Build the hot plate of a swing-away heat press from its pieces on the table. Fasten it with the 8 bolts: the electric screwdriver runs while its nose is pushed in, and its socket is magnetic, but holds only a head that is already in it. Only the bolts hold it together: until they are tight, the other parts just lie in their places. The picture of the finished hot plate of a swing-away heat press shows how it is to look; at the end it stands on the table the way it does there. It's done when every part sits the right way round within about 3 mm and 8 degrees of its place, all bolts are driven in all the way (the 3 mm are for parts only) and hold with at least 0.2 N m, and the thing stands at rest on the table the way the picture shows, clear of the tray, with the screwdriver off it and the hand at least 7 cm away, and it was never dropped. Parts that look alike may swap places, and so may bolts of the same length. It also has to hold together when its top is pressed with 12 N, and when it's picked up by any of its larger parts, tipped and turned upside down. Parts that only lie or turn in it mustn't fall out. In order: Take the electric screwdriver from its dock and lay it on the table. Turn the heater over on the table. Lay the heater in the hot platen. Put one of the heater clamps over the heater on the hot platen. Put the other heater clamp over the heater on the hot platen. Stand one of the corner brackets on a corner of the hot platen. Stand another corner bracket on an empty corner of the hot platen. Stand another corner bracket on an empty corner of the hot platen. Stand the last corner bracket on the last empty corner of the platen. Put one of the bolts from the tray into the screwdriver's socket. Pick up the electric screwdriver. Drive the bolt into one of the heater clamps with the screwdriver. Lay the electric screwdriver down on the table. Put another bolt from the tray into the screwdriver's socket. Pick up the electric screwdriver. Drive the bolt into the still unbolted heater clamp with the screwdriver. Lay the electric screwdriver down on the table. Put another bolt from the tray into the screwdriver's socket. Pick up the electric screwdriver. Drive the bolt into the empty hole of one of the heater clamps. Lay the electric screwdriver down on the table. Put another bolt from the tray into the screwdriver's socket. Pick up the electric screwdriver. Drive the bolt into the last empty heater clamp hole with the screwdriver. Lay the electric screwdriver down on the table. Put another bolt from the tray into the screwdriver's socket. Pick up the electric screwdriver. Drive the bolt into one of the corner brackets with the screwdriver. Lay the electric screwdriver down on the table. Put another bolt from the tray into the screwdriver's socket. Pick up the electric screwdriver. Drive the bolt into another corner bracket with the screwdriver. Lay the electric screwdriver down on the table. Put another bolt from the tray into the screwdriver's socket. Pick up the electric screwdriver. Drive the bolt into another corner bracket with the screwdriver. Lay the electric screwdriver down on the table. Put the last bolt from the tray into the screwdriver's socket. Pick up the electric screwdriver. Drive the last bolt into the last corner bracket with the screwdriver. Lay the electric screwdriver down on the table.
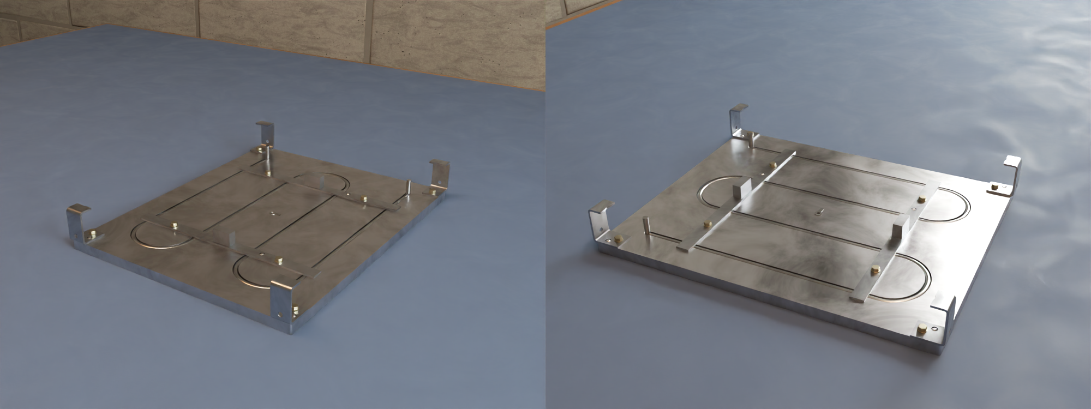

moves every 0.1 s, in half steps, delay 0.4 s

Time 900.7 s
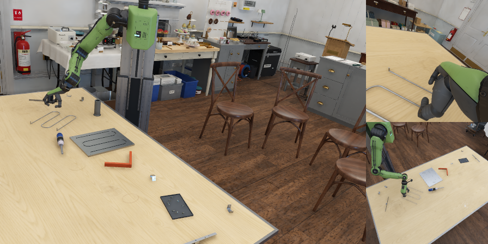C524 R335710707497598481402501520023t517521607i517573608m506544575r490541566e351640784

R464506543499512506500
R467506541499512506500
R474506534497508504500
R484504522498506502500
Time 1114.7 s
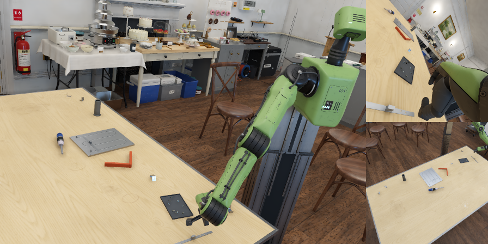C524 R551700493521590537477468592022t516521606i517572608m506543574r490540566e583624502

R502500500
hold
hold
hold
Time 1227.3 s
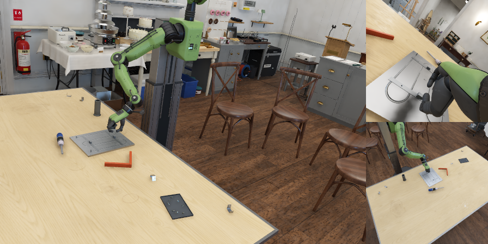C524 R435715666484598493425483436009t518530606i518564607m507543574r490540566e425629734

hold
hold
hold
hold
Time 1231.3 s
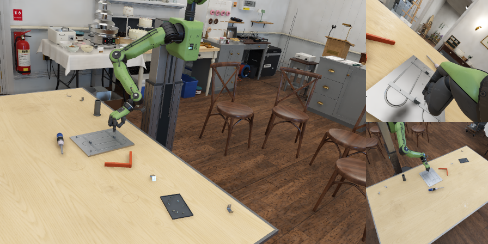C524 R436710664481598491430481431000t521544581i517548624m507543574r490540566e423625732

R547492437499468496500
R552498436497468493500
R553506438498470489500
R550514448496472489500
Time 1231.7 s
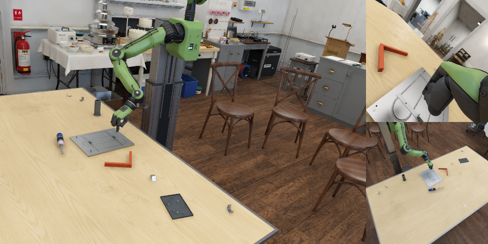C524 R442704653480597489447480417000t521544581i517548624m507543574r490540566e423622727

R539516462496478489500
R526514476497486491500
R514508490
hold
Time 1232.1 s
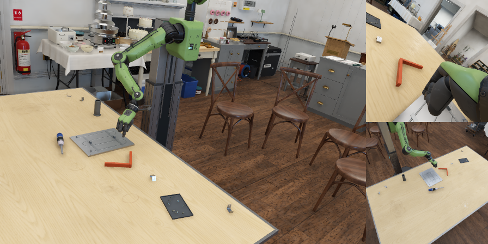C524 R453705640488598484466481408000t521544581i517548624m507543574r490540566e427627724

hold
hold
hold
B501500500
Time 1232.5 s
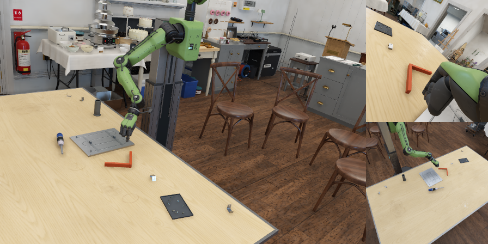C524 R457707636494598482473481406000t521544581i517548624m507543574r490540566e431632724

B507500499
R498500500 B518500497
R496500499 B531500496
R496502497 B542500494
R496502497500502500500 B551500493
R494502501 B559500491
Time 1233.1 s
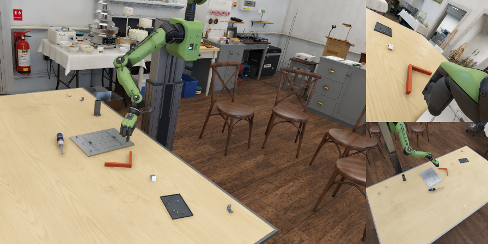C524 R458707635494598482473481406000t521544581i517548624m507543574r490540566e432632723

R493500503 B565499491
R495502503 B568499490
R498502502 B568499491
R502500500 B566500492
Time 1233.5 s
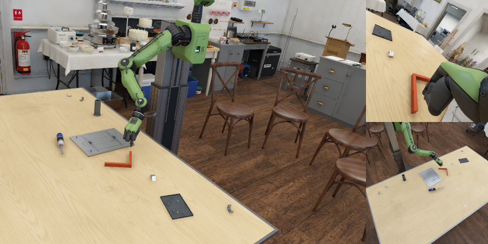C524 R466707622494598482470481406000t521544581i517548624m507543574r490540566e440631712

R502498500 B562500492
B554500492
R500500502 B546500493
R500500502 B536500495
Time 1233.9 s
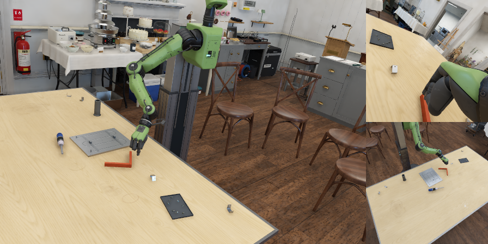C524 R477707602493598482467481407000t521544581i517548624m507543574r490540566e454630693

R504498501 B524500496
R506498499 B511500498
R506496499500498500500
R506496499
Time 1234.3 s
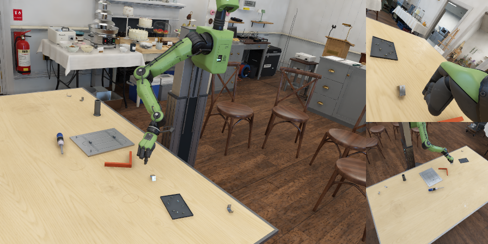C524 R488708585493598482466481408000t521544581i517548624m507543574r490540566e467630676

hold
hold
hold
hold
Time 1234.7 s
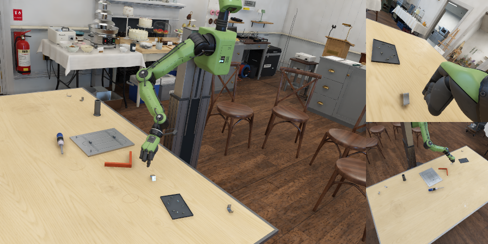C524 R491707582492598482466481408000t521544581i517548624m507543574r490540566e471631671

hold
R500500502
hold
hold
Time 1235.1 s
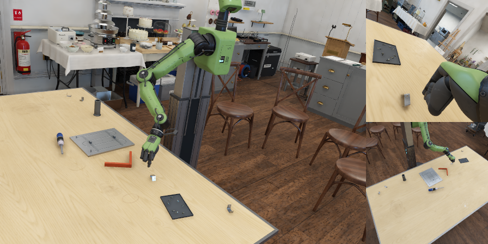C524 R491707581493598482466481408000t521544581i517548624m507543574r490540566e471632671

hold
hold
hold
hold
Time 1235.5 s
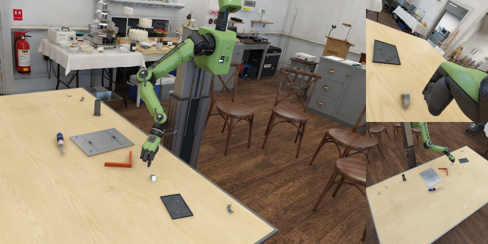C524 R491707581493598482466481408000t521544581i517548624m507543574r490540566e471632671

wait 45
R502504498
R505512493
R508524491502500498500
R510532490
R510536491504500499500
R507530493
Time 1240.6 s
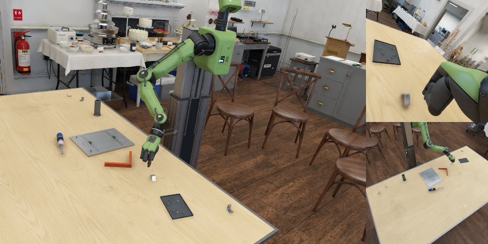C524 R491708581493598482466481408000t521544581i517548624m507543574r490540566e472632671

R503524496
R500516498502500500500
R500510500
hold
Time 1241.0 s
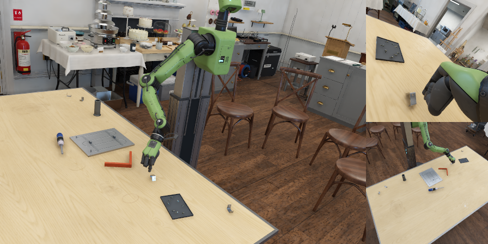C524 R493714579494599484466483408000t521544581i517548624m507543574r490540566e478639671

hold
hold
hold
hold
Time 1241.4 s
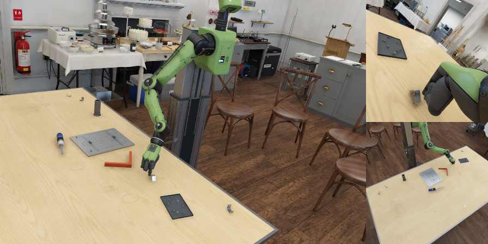C524 R494718579494599486466485407000t521544581i517548624m507543574r490540566e481642670

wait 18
R500504502
R500508502500498498500
R500510502
R500508502
R502504500
R504502501
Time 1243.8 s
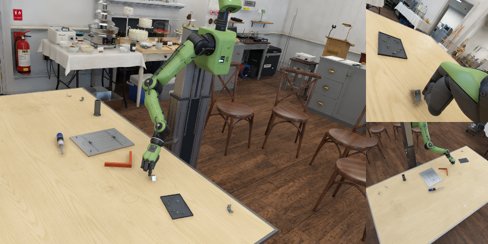C524 R494719579494599486466485407000t521544581i517548624m507543574r490540566e481642670

R506500503
R505500505
R507500505500500500500
R507498505
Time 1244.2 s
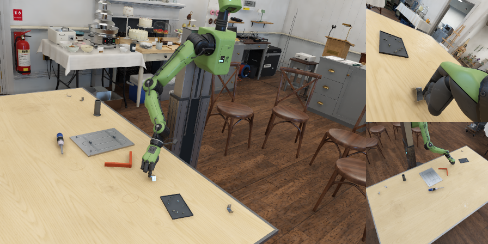C524 R494720579495599486467485407000t521544581i517548624m507543574r490540566e482642671

R508496503
R508496503500500500500
R508496503
R508496503
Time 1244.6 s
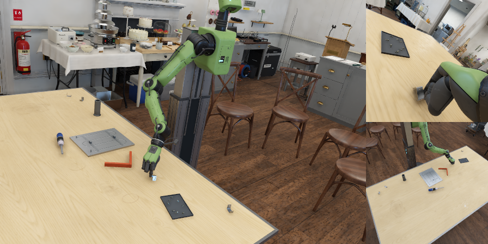C524 R495720580495599487467486407000t521544581i517548624m507543574r490540566e482643671

R508496503
R508496503
R508496503
R506494501500500500500
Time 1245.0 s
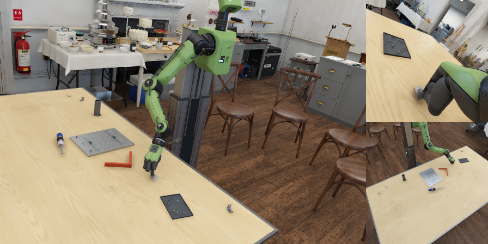C524 R497719581495599487467486407000t521544581i517548624m507543574r490540566e482643671

R504490501
R500486500
R496480501498502502500
R493474503
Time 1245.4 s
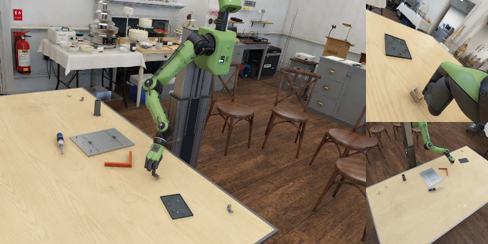C524 R498718581496599487467486407000t521544581i517548624m507543574r490540566e481643672

R491472505498500502500
R489472506498500502500
R493480505498500502500
R496488501
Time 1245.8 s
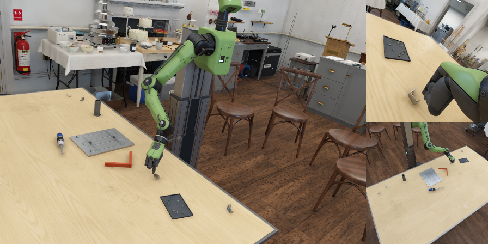C524 R498715581495599486466485407000t521544581i517548624m507543574r490540566e480641672

R498494500
hold
hold
hold
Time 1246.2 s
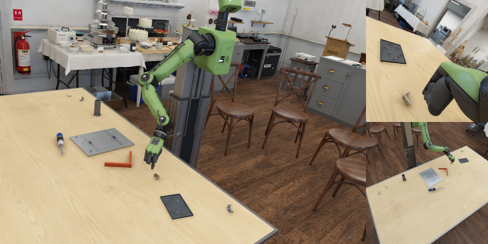C524 R496710582494599484466483407000t521544581i517548624m507543574r490540566e475636672

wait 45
Rt500501502i499503501
Rt499498518i498517504
Rt497481538i497538504
Rt496458540i499549499
Rt496448523i500540495
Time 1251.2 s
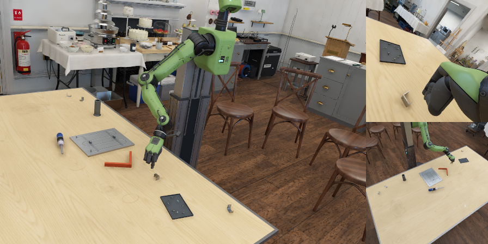C524 R496709582493598484466483407000t521544581i517548625m507543574r490540566e474636672

Rt498464506
Rt499483498
Rt499493498
hold
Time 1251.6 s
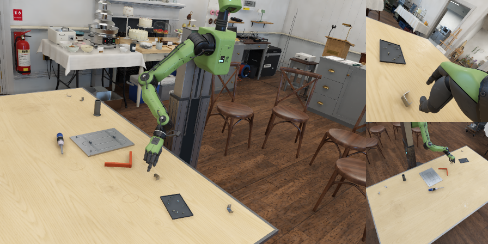C524 R496709582493598484466483407037t517516623i515592627m507543575r490540566e474636672

hold
hold
hold
hold
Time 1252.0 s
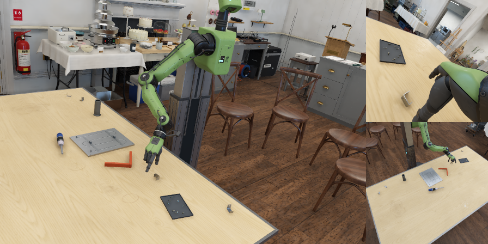C524 R496709582493598484466483407071t515489623i515606623m507543575r490540566e474636672

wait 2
R502498502498502498500t500509501i500490502
R501486506497510493500t500516501i500482498
R500474510494518487500t500515499i500483496
R500466512491524482500t500512493i500486487
R502464514491526482500t501512485i501488485
R502464514491526482500t501510485i501490489
R504466515489524482500t501511489i502490495
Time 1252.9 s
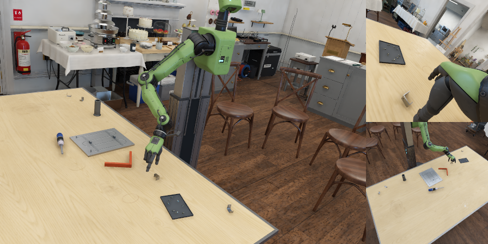C524 R496708582495598483463483409058t515496624i515595625m507543575r490540566e473635672

R503466517489524482500t501512495i502490499
R505466517489526482500i502489500
R505466517489524482500t501510500i500495500
R506468515489522484500i500496500
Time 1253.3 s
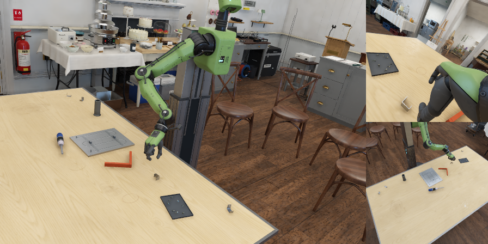C524 R496701585504597477445482418031t516514611i516576608m507543575r490540566e468628671

R502480511493514491500
Rt499496499i500496499m500500499
Rt500504497i502491496m500500497r500500498
R500502500500500500500t501512494i503485492r500500497
